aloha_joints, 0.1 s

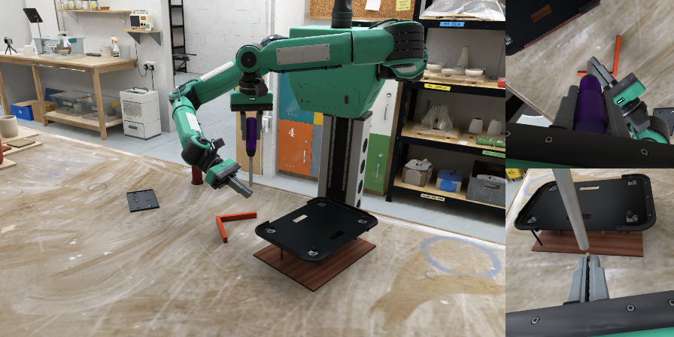R joints 59 40 -79 87 -52 44 -76, 611 -53 126, 0 89 -45, 100 0 0, 2. L joints 104 9 -102 81 -75 83 106, 610 -42 306, 0 0 -100, 60 -80 0, 29. Torso joints 662. Base. Camera 1539 510 650, -80 -47 -38, -51 86 1
[1.815, 0.166, -1.772, 1.417, -1.307, 1.454, 1.854, 0.26, 1.030, 0.693, -1.383, 1.517, -0.901, 0.759, -1.330, 0.02, 0.662, 0.000, 0.000, 0.000]

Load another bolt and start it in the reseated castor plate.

[1.805, 0.166, -1.779, 1.418, -1.317, 1.443, 1.856, 0.17, 1.030, 0.693, -1.383, 1.517, -0.901, 0.759, -1.330, 0.03, 0.662, 0.000, 0.000, 0.000]
